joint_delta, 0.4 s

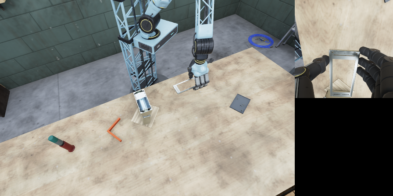R joints -17 32 -46 122 37 42 -24, 566 -180 214, 1 4 -100, 87 -50 -1, 71, tips 0 -48 176, 30 47 178, 0 47 178, -30 46 178. Torso joints 527. Base. Camera 770 -830 970, -42 39 -82, 78 62 -10

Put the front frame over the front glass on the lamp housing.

R544529425467520552628485t500512498i500495500m500495500r500495500 B500500500
